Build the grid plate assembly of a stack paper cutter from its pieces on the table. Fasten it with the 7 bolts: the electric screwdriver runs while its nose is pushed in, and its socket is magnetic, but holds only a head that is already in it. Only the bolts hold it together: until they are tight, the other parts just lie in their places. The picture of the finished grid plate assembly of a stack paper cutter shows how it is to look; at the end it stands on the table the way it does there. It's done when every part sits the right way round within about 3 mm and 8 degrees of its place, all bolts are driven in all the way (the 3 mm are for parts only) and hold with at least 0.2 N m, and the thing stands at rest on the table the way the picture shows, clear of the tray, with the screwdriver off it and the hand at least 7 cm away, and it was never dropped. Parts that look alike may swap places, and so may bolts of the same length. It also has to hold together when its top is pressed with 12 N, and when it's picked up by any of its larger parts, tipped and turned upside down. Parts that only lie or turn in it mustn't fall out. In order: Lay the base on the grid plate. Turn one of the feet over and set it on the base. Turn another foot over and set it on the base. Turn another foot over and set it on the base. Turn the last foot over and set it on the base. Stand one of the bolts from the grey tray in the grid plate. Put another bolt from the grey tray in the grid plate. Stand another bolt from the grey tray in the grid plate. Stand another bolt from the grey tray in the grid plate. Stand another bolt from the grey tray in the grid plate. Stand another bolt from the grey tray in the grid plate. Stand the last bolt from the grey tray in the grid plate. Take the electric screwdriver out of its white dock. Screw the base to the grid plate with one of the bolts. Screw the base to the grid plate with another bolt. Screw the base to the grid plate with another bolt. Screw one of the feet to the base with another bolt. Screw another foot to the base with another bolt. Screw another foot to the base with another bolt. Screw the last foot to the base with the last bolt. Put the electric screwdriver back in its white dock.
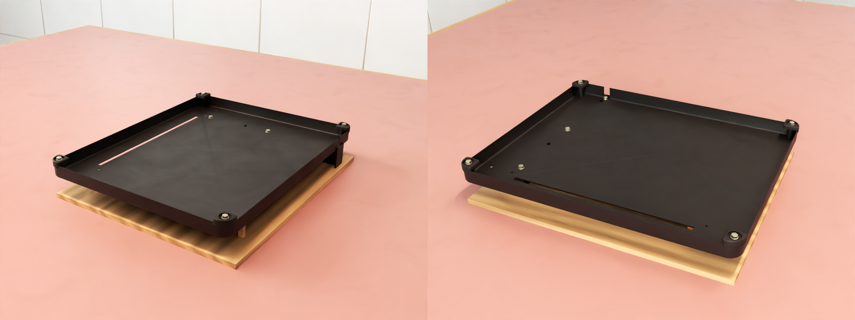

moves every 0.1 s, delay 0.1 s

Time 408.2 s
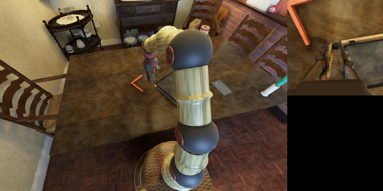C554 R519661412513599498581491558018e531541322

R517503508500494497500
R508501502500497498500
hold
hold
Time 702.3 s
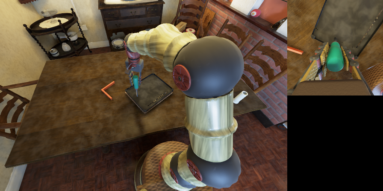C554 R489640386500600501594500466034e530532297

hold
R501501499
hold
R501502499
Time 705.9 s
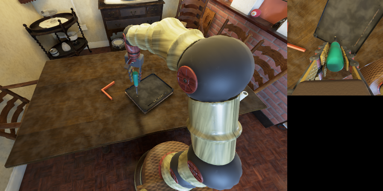C554 R489631386500600501594500466034e532531294

hold
hold
hold
hold
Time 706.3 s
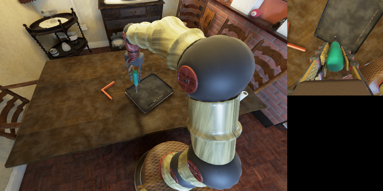C554 R490630386500600501594500466034e532530294

R501497499
hold
hold
hold
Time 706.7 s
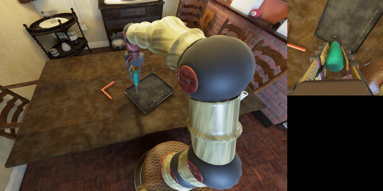C554 R489630386500600501594500466034e532530294

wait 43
R504497498500501500500
R511495496500504500500
R521494493500508500500
R533493489500514500500
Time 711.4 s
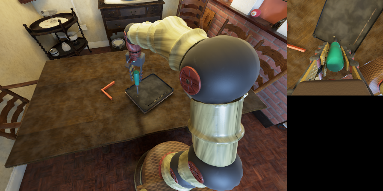C554 R492630385500600501593500463034e533530293

R543495487500519500500
R549497486500522500500
R549501486500522500500
R546505487500521499500
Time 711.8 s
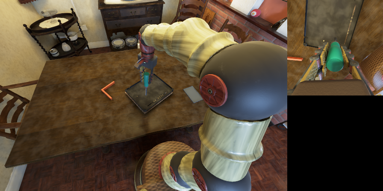C554 R509629381499600501580501439034e538528285

R538508489500518499500
R526508491499512499500
R515506494499507499500
R506502497
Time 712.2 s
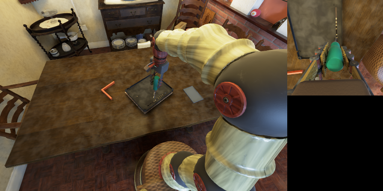C554 R522633377500600500564500423034e542527280

hold
hold
R501497499
hold
hold
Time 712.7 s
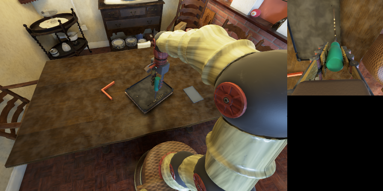C554 R523633376501600500563500423034e542527280

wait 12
R500501498
R499508496
R497514494
R498511495
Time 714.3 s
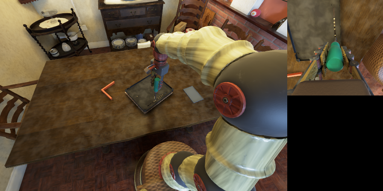C554 R522636375501600500563500423034e542527280

hold
R501498499
hold
hold
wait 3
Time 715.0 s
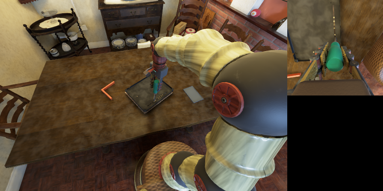C554 R522638375501600500563500423034e542528280

R501498499
R501500499
R501504499
R501505499
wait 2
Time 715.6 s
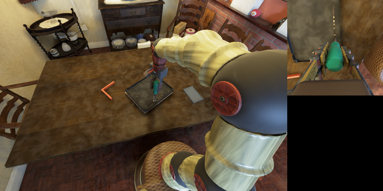C554 R522640375501600500563500423034e542528281

hold
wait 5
R501498500
R500495500
R500492499
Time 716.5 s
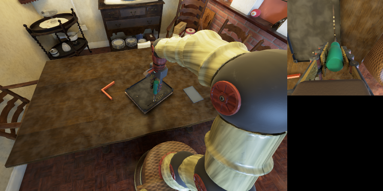C554 R522640375501600500563500423034e542528281

R501492499
hold
hold
hold
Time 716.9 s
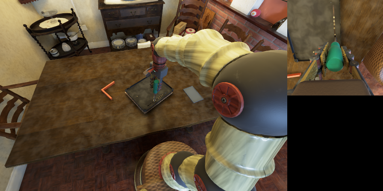C554 R522639375501600500563500423034e542528280

hold
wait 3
R501498499
R501501499
R501504499
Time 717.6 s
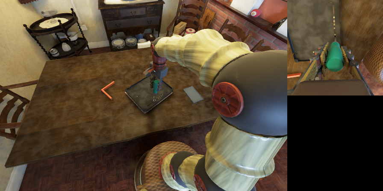C554 R522639375501600500563500423034e542528280

R501504499
hold
hold
hold
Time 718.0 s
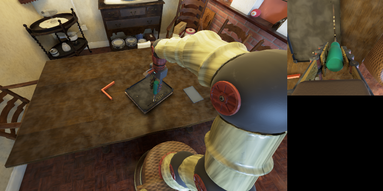C554 R522641375501600500563500423034e542528281

hold
hold
hold
hold
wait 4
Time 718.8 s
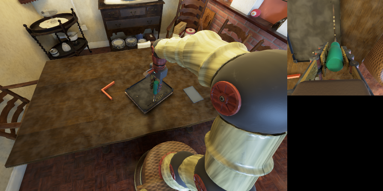C554 R522641375501600500563500423034e542528281

hold
hold
hold
hold
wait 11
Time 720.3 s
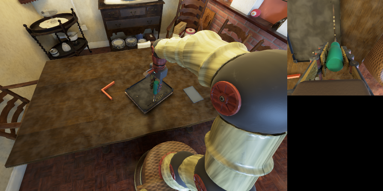C554 R522641375501600500563500423034e542528281

hold
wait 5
R501497500
R501496500
R501493499
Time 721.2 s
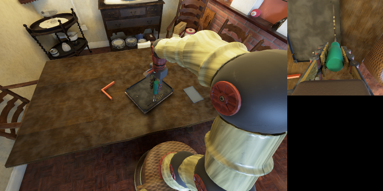C554 R522640375501600500563500423034e542528281

R501490499
R501486499
R501483499
R495481497
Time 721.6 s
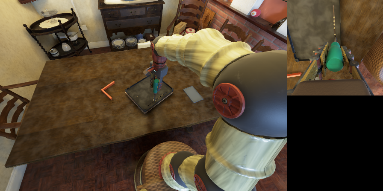C554 R522637375501600500563500423034e542528280

R486479494
R475484489
R468492487
R470501487
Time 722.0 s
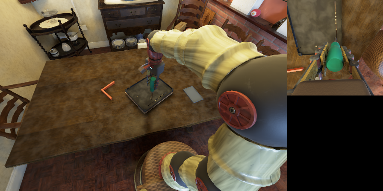C554 R514630372501600501563500423034e542527277

R478505491500500501500
R489505495
hold
hold
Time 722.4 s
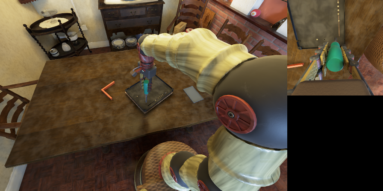C554 R506633369501600501563500423034e541527277

R502497499
hold
hold
hold
hold
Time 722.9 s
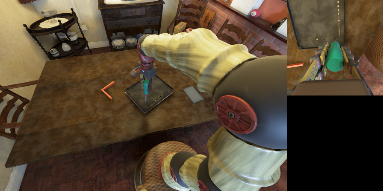C554 R506633369500600501563500423034e541527276

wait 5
R500502498
R497508496
R496511494
hold
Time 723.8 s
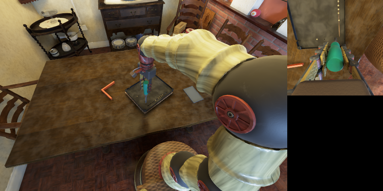C554 R506635368500600501563500423034e541527277

hold
hold
hold
R501498499
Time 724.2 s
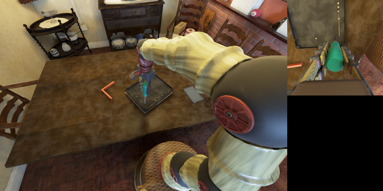C554 R505636368500600501563500423034e541527277

hold
R501498499
hold
R501499499
R501502499
R501505499
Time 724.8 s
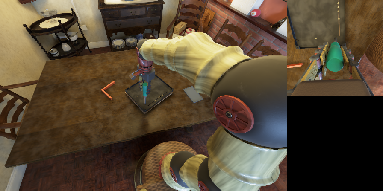C554 R505637367500600501563500423034e540527277

hold
hold
hold
hold
hold
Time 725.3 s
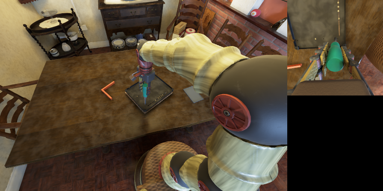C554 R505639367500600501563500423034e540527278

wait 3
R502498499
R502500499
R501502500
R501502500
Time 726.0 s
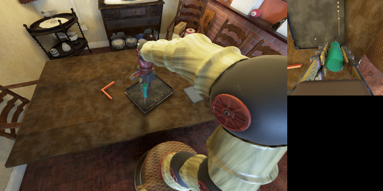C554 R505639367500600501563500423034e540527278

hold
hold
hold
hold
R501499499
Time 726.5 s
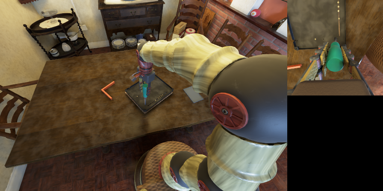C554 R505640368500600501563500423034e540528278

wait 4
R501500499
hold
hold
hold
R501501499
hold
R501500499
hold
hold
hold
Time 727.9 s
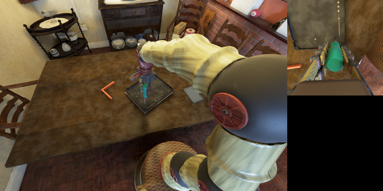C554 R505640368501600501563500423034e540528278

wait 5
R501501499
R501502499
hold
hold
hold
R502502499
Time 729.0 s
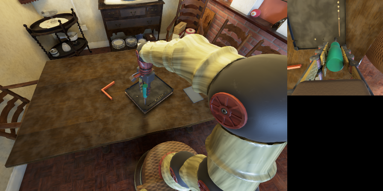C554 R505640368501600501563500423034e540528279

hold
hold
R501501499
hold
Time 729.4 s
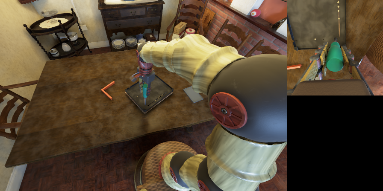C554 R505640368500600501563500423034e540528279

R501502499
hold
R501502499
hold
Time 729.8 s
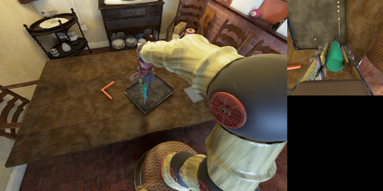C554 R505640368501600501563500423034e540528279

hold
hold
R501502499
hold
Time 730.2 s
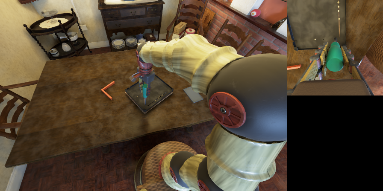C554 R505641368501600501563500423034e540528279

hold
hold
hold
R501502499
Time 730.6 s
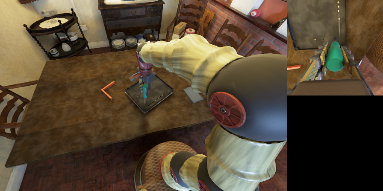C554 R505641368501600501563500423034e540528279

hold
hold
hold
R501502499
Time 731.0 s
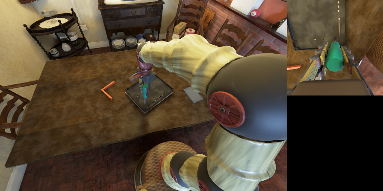C554 R505641368501600501563500423034e540528279

hold
hold
hold
hold
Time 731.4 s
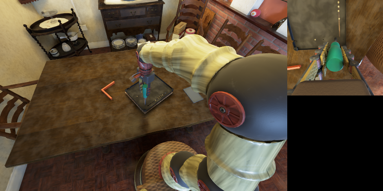C554 R505641368501600501563500423034e540528279

hold
R502502499
hold
hold
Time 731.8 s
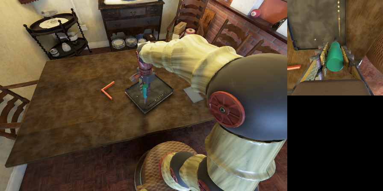C554 R505641368501600501563500423034e540528279

hold
hold
hold
R501502499
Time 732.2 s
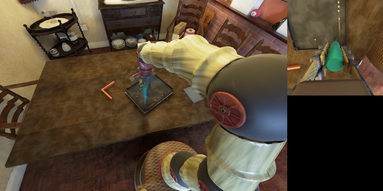C554 R505641368500600501563501423034e540528279

hold
hold
hold
hold
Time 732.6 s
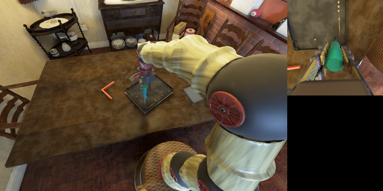C554 R505641368501600501563500423034e540528279

hold
hold
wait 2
R501490498
R502468498
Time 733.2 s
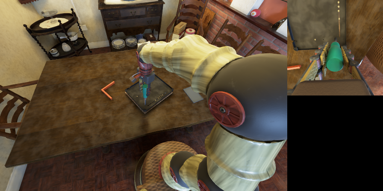C554 R505641368501600501563500423034e540528279

R502460497
R502472498
R502492499
R501499501
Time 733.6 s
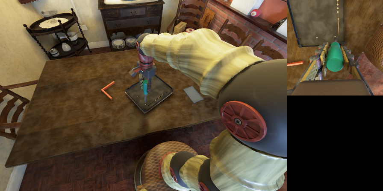C554 R505630367500600501563501423034e541526275

hold
hold
hold
hold
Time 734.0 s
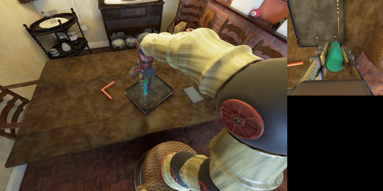C554 R505631367500600501563500423034e541526275

hold
hold
hold
hold
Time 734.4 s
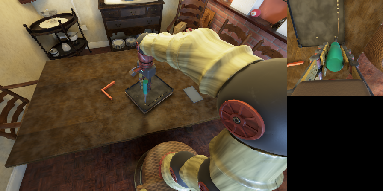C554 R505631367500600501563500423034e541526275

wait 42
R505497501500502500500
R511495504500506500500
R521494510500512500500
R532494515500518500500
R538499518500522500500
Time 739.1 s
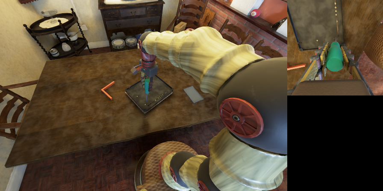C554 R509630369500600501557500418034e542526276

R539505517501522500500
R531509513501517499500
R521508508501511499500
R511504504500506499500
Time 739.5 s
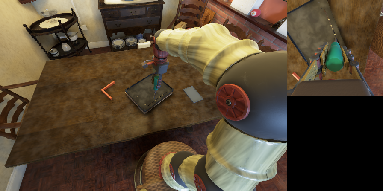C554 R523632376500600500531500405034e542527279

hold
hold
hold
R501498499
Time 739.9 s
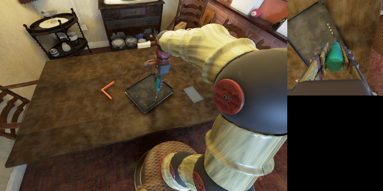C554 R526634377501600500526500403034e542527281

hold
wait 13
R500500499
R499506499501501500500
R498512499
